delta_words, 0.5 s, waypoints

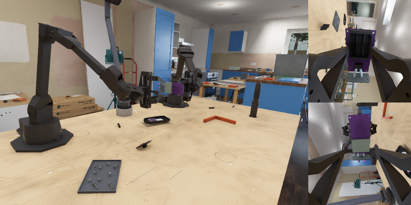R 34 120 794, 66 1 75, 0 100 -1, 62. L 118 124 840, -65 0 -76, 0 -100 0, 38. Camera 337, 1 23 97, 100 -4 0

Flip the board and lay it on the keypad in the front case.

R left 5 up 2 near 2 tipnear 1 close 11 L left 18 down 4 away 16 cw 5 tipright 4 close 5
